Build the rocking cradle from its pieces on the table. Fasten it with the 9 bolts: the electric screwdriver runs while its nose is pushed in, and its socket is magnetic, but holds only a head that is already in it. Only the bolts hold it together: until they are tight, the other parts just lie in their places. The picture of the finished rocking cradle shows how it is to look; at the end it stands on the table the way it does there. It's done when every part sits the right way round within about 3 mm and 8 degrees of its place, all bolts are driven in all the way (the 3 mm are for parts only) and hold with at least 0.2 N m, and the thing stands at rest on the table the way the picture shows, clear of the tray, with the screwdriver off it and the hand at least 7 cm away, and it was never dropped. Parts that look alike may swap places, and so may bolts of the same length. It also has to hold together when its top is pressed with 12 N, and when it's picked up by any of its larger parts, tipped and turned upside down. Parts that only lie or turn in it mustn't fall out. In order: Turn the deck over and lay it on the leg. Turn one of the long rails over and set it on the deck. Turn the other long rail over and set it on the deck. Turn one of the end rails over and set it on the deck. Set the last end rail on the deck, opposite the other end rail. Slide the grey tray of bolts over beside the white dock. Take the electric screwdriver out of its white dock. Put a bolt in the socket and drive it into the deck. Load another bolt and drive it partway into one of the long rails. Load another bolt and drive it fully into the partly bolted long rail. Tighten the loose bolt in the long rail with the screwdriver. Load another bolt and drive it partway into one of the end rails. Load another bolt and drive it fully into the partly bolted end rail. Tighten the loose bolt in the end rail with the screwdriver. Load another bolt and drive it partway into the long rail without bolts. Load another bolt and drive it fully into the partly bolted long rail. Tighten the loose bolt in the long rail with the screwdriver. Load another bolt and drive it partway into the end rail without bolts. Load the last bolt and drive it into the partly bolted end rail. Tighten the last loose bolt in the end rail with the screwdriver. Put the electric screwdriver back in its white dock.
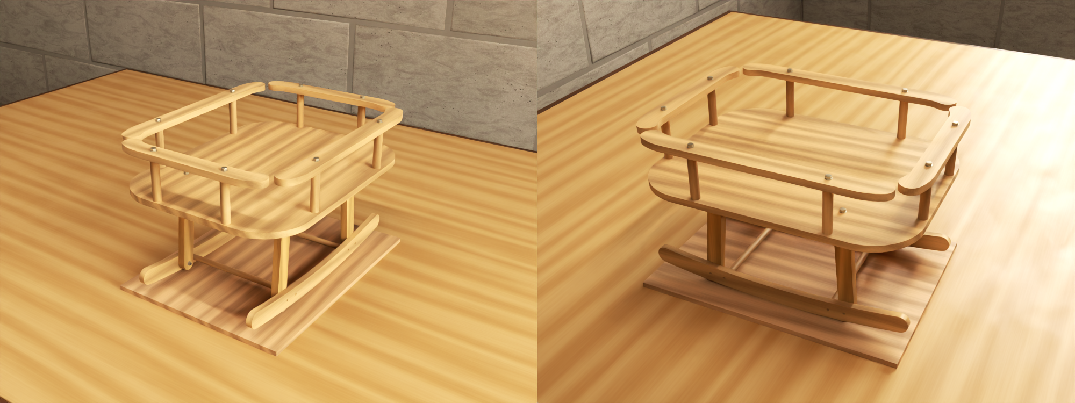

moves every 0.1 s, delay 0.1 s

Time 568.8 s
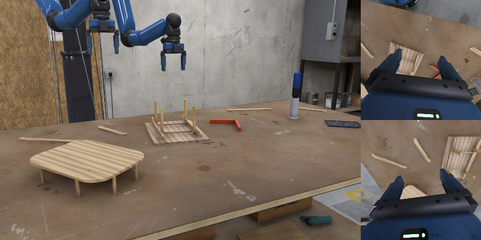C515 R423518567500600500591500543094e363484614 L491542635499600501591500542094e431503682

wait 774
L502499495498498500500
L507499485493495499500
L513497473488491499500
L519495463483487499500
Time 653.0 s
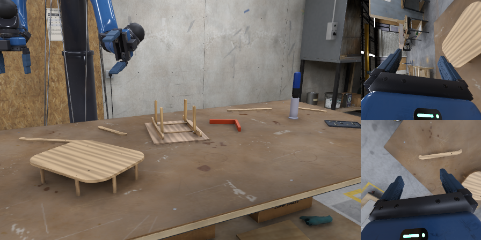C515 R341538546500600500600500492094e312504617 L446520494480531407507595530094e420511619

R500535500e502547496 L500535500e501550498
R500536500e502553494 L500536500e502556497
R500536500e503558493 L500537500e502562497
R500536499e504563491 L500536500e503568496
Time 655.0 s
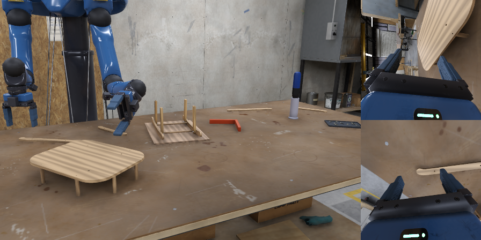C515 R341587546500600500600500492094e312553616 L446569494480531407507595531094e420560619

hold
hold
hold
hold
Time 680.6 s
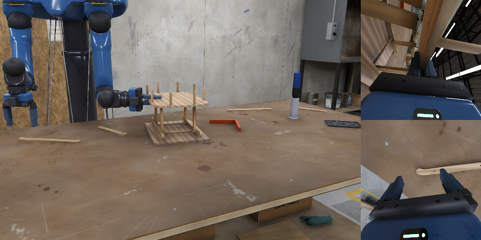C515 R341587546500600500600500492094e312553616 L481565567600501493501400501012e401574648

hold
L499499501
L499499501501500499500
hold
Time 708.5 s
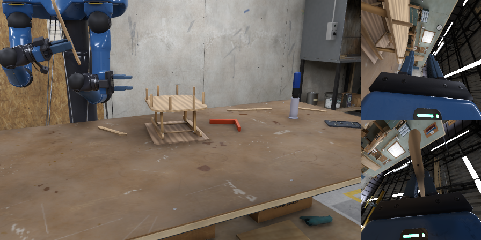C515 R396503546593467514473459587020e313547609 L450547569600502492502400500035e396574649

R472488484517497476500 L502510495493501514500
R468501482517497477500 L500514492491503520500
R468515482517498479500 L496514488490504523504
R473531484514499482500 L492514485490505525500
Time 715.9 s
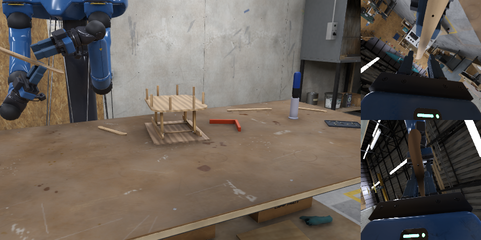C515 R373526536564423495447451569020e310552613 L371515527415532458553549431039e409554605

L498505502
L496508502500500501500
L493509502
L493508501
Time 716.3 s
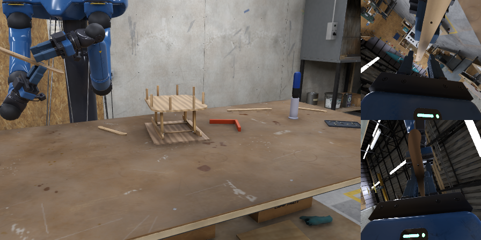C515 R373526536564424495447451569020e310552613 L369518528415532458553550431039e408556607

L494506500
L496505500
L497503501
L498502501
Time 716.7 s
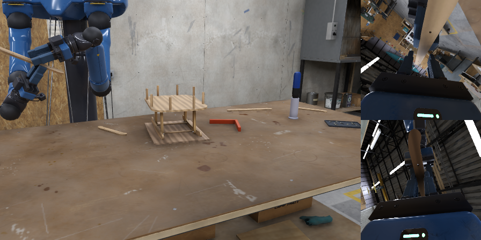C515 R373526536564423495447451569020e310552613 L367520528415532458553550431039e407558609

hold
hold
L500499500500500500462
hold
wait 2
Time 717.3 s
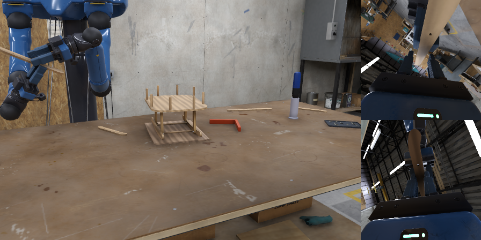C515 R373526536564423495447451569020e310552613 L367520528415532458553550431033e407558609

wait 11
R500500500500500500518
hold
hold
hold
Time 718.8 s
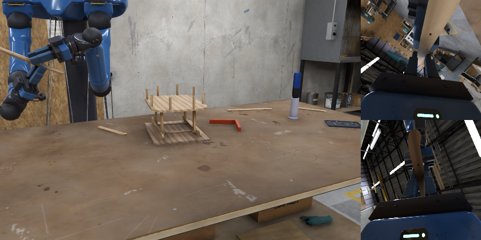C515 R373526536564423495447451569020e310551612 L367520528415532458553549431020e407558609

hold
hold
R498502500 L503497500
R493507500 L508491500
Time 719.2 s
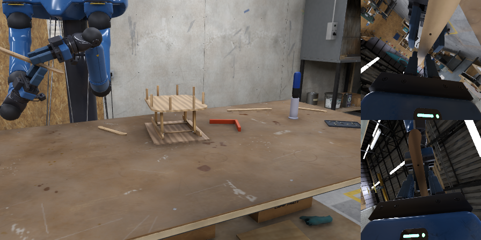C515 R373526536564423495447451569038e310551612 L367520528415532458553550431020e407558609

R489508500 L517487499500499499500
R489500500 L530489494499496497500
R489488501 L540493490499493496500
R486478502 L548497488499491495500
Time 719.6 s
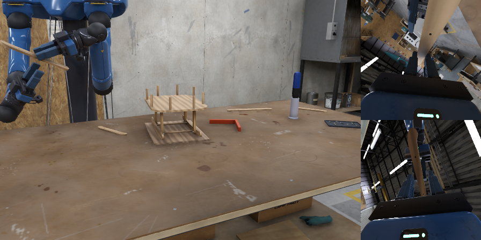C515 R369528536564423495447451569038e308552613 L375516526417533455556548432020e411555606

R484475503 L552500488499490493500
R485479503 L554502490499489493500
R488486502 L554502491499489493500
L554502494500489493500
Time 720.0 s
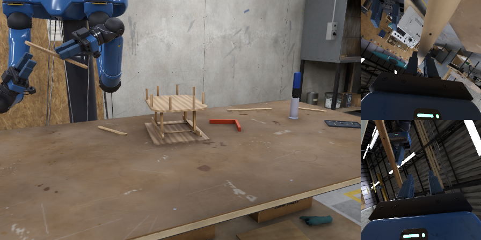C515 R362517537564424495447451569038e304557617 L401516521429540442571540442020e423551605

L555501497500489493500
L555501501500489493500
R500499501 L554503504501489493500
L553505506501489493500
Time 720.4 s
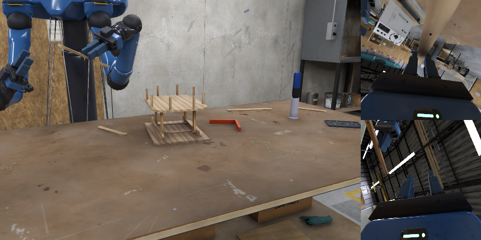C515 R362517537564424495447451569038e303557617 L426517521445547432583532455020e432549607

L553504508501489493500
L554502511502490493500
L554501514502490493500
L552502516503489494500
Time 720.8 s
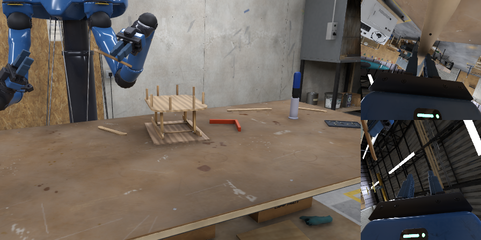C515 R361517537564424495447451569038e303557617 L447518525459553426591525468020e438547610

L551502517503489494500
L551503519503490494500
L550504521503490494500
L550505524504490494500
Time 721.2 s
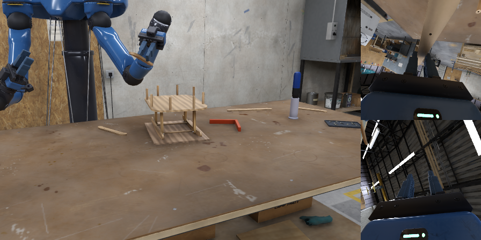C515 R361517537564424495447451569038e303557617 L470519533477560423597518484020e446545615

L548507527504490495500
L544510529504490495500
L542512531504491495500
L541512533505491496500
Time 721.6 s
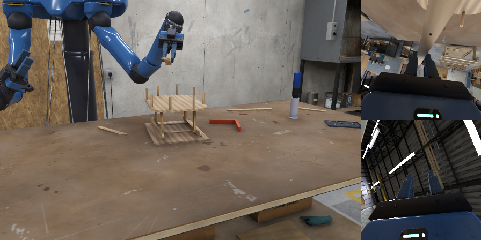C515 R362517537564424495447451569038e303557617 L494524547495566425600509501020e454544623

L540513535505491496500
L539517535505491496500
L536523535505491497500
L531530535506492498500
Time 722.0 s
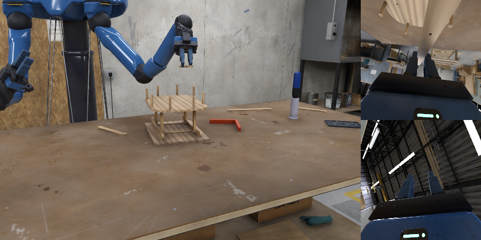C515 R361517537564424495447451569038e303557617 L511531562509571431599503515020e457546631

L524534531506494498500
L514535523504496499500
L507533515503498500500
L502525508
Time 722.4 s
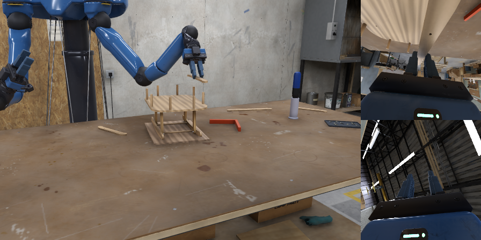C515 R362517537564424495447451569038e303557617 L520546575515576437597501523020e453551637

L500515502
hold
L500500499
hold
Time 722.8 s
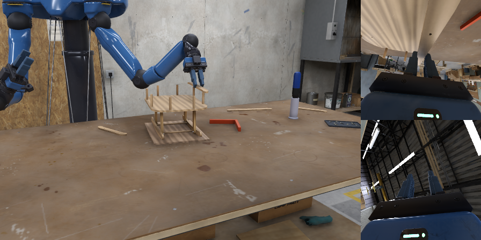C515 R361517537564424495447451569038e303557617 L520552576515577438597500523020e452553638

hold
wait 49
L500500501
L500501502500499500500
L501502502
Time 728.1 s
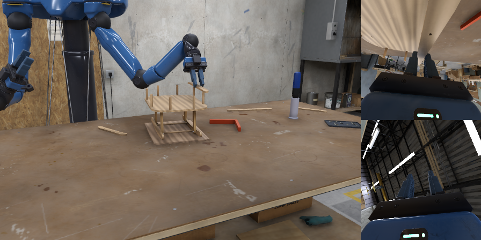C515 R361517537564424495447451569038e303557617 L521552576515577438597500523020e452553638

L501502501
hold
L500501500
L500501500
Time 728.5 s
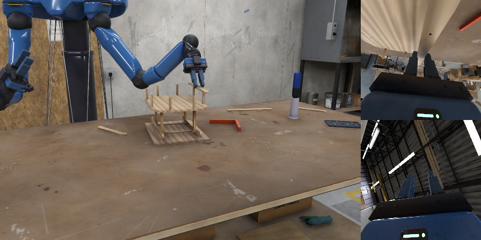C515 R361517537564424495447451569038e303557617 L521553576515577438597500524020e451553639

hold
L499501500
hold
hold
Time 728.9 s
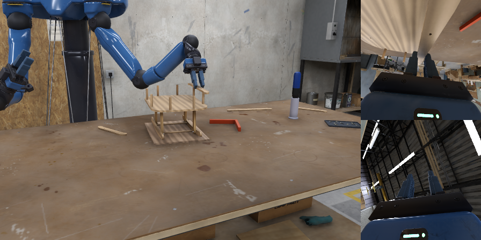C515 R361517537564424495447451569038e303557617 L521553576515577438597500524020e451554639

L500500501
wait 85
L500500500500500500518
hold
hold
hold
hold
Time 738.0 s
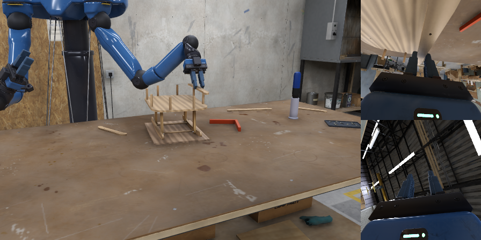C515 R361517537564424495447451569038e303557617 L521554576515577438597500524035e451554639

hold
L499495500
L499488501
L500483501
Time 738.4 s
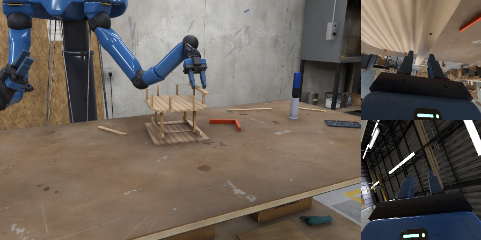C515 R361517537564424495447451569038e303557617 L521552576515577438597500524038e452553638

L500480500
L500480500
L500482500
L500487501
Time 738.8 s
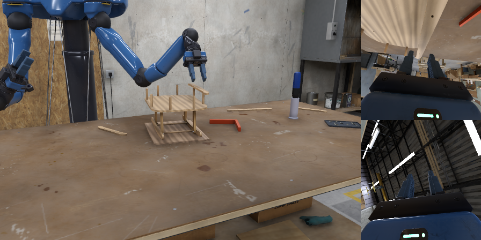C515 R361517537564424495447451569038e303557617 L521544576515577438597500524038e455549637

L500494501
hold
hold
hold
hold
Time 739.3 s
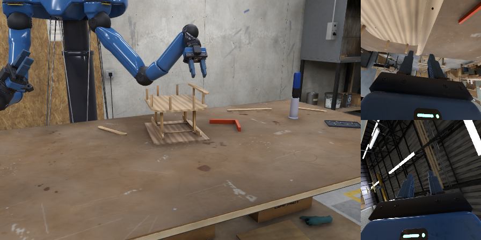C515 R361517537564424495447451569038e303557617 L521541577515577438597500524038e456549637

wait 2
B500501502
B498507509
B494515520
B490524531
B488531541
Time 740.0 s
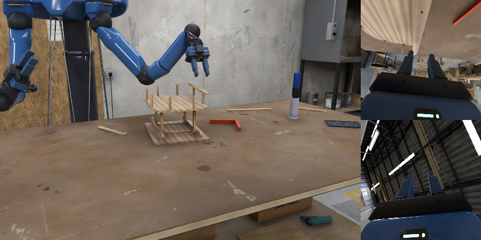C515 R371517538564423498444451567038e314557617 L529541585519577439596500529038e465549645

B486536548
B484537551
B484537551
B485536549
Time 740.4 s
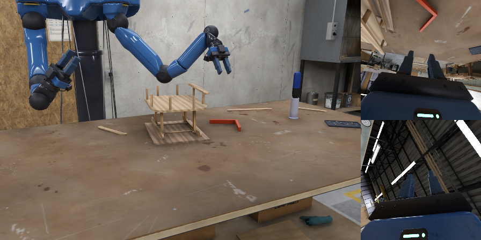C515 R411517550564424508435451558038e342557619 L560542620527577442591500543038e487549670

B487532544
B489527537
B492519527
B496511515
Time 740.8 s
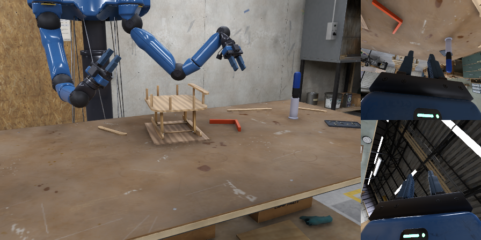C515 R439517564563424515428451550038e359557622 L579542650533577445585501553038e498549687

hold
hold
hold
hold
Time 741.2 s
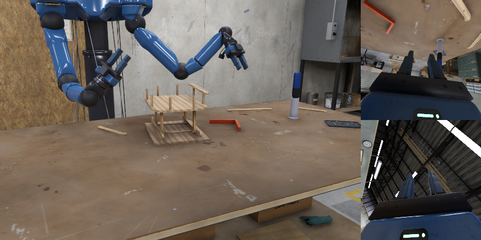C515 R444517566562423517427451548038e363557623 L581541656535577446584500555038e501549692

hold
hold
hold
hold
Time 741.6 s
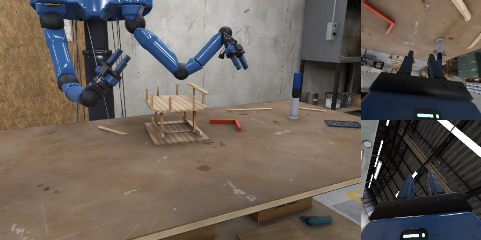C515 R445517567562424517427451548038e363557623 L582542657535577446584500555038e501549692

hold
hold
hold
hold
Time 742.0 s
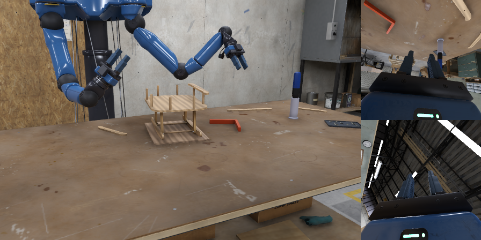C515 R444517567562423517427451548038e363557623 L581541657535577446584500555038e501549692

hold
hold
hold
hold
